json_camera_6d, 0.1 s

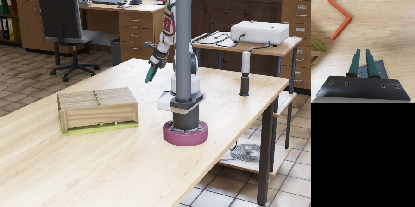R -32 -113 2192, -35 74 58, 61 -28 74, 17. Camera 1517, -2 -93 -35
{"arm": {"position": [-0.032, -0.113, 2.192], "rotation": [-0.706, -0.614, 0.352, 0.614, -0.285, 0.736], "gripper": 0.017}}

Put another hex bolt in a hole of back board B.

{"arm": {"position": [-0.012, -0.107, 2.203], "rotation": [-0.659, -0.572, 0.489, 0.712, -0.264, 0.650], "gripper": 0.017}}
